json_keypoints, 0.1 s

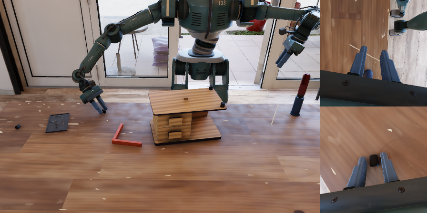R 415 -541 19, 32 58 -75, 88 -48 0, 27. L 399 303 277, -6 -37 -93, -99 17 0, 26. Base. Camera 1563 -218 753, -85 -2 -53, -3 100 0
{"right": {"points": [376.0, -611.4, 108.2, 393.8, -530.0, 18.6, 435.3, -552.9, 18.6]}, "left": {"points": [407.0, 348.2, 387.9, 376.5, 307.3, 276.8, 422.3, 299.4, 276.9]}, "base": [0.0, 0.0, 0.000]}

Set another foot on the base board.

{"right": {"points": [376.4, -611.2, 108.7, 391.6, -529.0, 18.8, 437.5, -554.3, 18.7]}, "left": {"points": [407.2, 348.2, 387.7, 376.7, 307.3, 276.6, 422.5, 299.4, 276.7]}, "base": [0.2, 0.0, 0.000]}
